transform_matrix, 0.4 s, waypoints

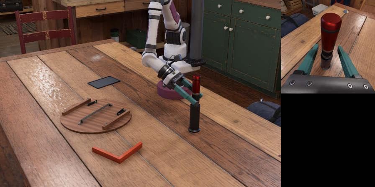R 144 346 903, -42 73 -53, 87 49 0, 56. Camera 964 1347 1509, -45 -79 -41, -86 50 -2
matrix: -0.262 0.869 -0.419 0.144 0.466 0.494 0.734 0.346 0.845 -0.003 -0.534 0.903; gripper: 0.056

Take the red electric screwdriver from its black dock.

matrix: -0.260 0.870 -0.419 0.143 0.456 0.493 0.741 0.347 0.851 0.001 -0.525 0.904; gripper: 0.016
